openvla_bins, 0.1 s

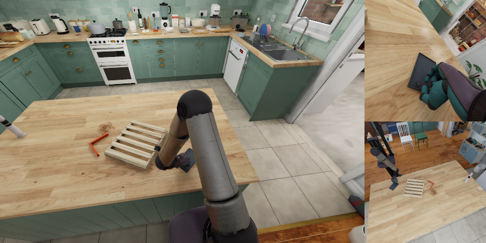R -6 260 854, 2 69 73, 76 -49 44, 2, tips 18 34 107, 18 59 108, 6 43 74, -10 40 66, -22 39 59. Base. Camera 808, 0 -71 -71

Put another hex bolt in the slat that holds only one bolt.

126 127 131 128 127 127 3 128 128 128 128 128 128 128 128 128 128 128 128 128 128 128 128 128 128
